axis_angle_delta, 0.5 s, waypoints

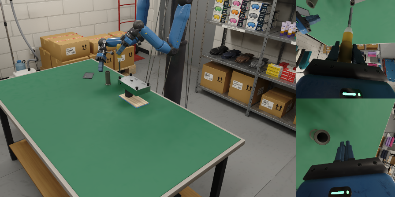R 512 -201 138, 44 46 -77, 65 43 63, 5. L 505 26 349, 52 -33 -79, 52 85 -2, 39. Base. Camera 1559 1483 965, -60 -64 -48, -75 67 3

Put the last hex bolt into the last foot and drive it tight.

right position: 1.1 -9.1 -3.0; rotation: -0.76 -0.19 0.63 39.6; gripper: 0.7
left position: 0.0 0.0 1.9; rotation: -0.80 -0.25 0.54 0.1; gripper: 0.0
base: 0.0 0.0 0.0
